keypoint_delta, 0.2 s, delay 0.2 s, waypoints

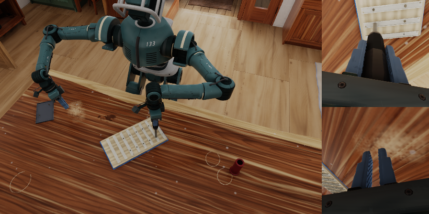R -533 1001 773, 36 91 -20, -40 35 85, 12. L -36 907 610, 0 100 -1, -20 1 98, 28. Base. Camera 1072, -1 80 61, 100 1 0

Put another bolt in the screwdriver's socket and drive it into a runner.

R470500513422530534458510534 L502507500504499472493499528 B500500500
